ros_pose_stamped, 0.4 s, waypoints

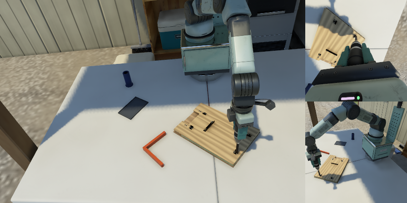R 600 91 921, 1 0 -100, 98 18 1, 36. Camera 1205 -51 1654, -72 -19 -67, -10 98 -16
pose: {position: {x: 0.6004, y: 0.0909, z: 0.9214}, orientation: {x: 0.642, y: 0.767, z: 0.002, w: 0.002}}
gripper: {position: 0.0355}

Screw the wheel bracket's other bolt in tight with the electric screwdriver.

pose: {position: {x: 0.6021, y: 0.0880, z: 0.9219}, orientation: {x: 0.639, y: 0.769, z: -0.001, w: -0.002}}
gripper: {position: 0.0000}
